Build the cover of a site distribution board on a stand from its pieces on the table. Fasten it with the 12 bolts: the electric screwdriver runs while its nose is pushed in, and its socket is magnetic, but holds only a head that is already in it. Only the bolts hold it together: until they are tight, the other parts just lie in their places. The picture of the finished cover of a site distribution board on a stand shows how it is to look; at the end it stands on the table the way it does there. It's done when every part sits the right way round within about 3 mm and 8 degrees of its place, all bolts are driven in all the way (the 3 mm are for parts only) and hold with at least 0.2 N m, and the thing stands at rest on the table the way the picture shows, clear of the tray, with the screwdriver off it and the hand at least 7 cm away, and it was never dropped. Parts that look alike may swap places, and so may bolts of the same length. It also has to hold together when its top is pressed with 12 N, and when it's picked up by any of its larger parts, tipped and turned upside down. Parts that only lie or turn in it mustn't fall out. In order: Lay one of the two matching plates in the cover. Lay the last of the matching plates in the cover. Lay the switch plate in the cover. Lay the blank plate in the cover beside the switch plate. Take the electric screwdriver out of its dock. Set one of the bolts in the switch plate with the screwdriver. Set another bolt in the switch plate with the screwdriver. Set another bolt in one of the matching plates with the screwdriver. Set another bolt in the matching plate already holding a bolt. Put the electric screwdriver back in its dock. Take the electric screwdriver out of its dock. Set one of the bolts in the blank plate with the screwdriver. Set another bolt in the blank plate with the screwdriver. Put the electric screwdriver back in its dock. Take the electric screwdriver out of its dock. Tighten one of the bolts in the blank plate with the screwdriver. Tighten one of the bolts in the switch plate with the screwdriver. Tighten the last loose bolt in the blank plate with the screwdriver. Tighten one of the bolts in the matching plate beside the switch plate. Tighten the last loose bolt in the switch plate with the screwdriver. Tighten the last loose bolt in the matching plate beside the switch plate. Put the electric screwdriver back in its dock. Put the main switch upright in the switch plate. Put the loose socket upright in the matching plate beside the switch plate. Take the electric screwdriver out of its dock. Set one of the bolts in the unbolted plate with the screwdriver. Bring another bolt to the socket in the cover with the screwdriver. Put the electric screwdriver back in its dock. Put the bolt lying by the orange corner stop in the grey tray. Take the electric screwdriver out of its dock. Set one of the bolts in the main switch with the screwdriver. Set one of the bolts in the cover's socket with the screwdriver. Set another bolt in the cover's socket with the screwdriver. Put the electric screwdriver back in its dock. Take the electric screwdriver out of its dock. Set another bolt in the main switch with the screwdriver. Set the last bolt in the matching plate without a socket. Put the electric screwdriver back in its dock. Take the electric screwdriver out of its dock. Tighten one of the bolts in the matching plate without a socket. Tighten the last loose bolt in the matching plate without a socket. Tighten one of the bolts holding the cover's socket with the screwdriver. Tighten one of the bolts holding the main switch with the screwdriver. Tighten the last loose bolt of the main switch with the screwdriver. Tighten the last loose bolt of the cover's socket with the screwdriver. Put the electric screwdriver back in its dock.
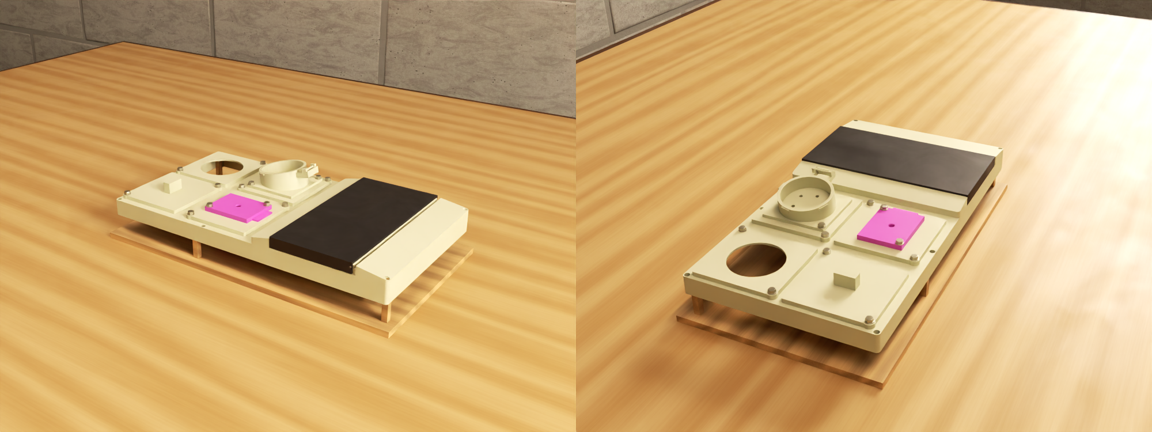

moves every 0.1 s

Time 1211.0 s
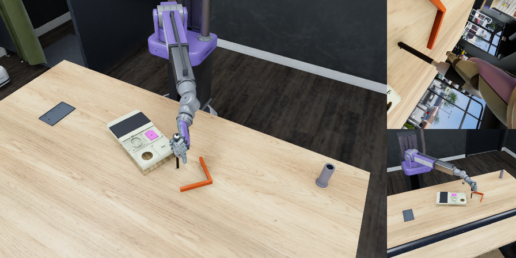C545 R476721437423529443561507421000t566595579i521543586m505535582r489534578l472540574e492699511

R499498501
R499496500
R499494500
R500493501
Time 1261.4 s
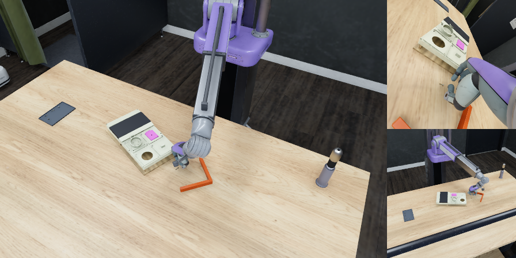C545 R487745446501600501446500584000t517535604i518561604m507536585r492531575l482532566e509690449

R503493501t500496500r500500503l500501505
hold
Rt500499499i500501500
Rl500500501
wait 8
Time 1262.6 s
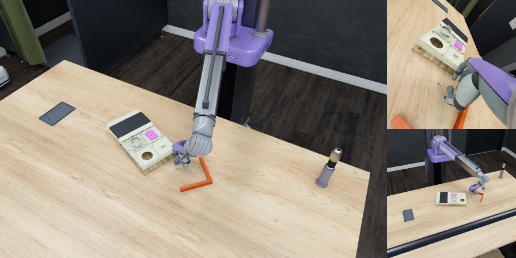C545 R488744446501600501446500584004t518531604i518564605m507536586r492531579l482532571e510689449

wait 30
R499499501500499500500
R498502501500498500500
R497506502500496500500
R494510502500493500500
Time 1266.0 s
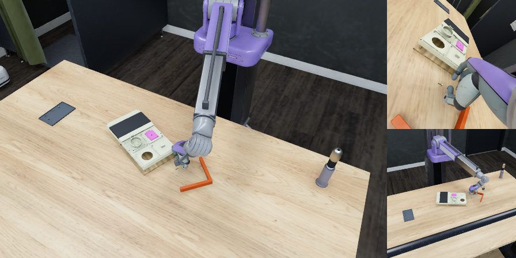C545 R487745446501600501444499583004t518531604i518564605m507536586r492531579l482532571e510690449

R492513501500492500500
R493514501500492500500
R495513501499494500500
R497512501499496500500
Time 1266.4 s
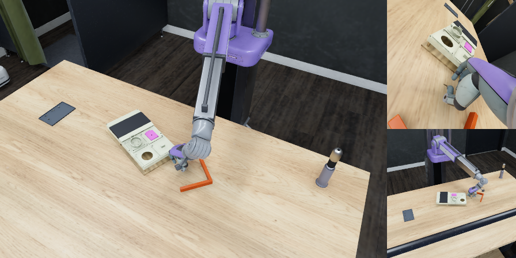C545 R484751446501600501435500576004t518531604i518564605m507536586r492531579l482532571e509695451

R498510501
R499506501
R499503501
hold
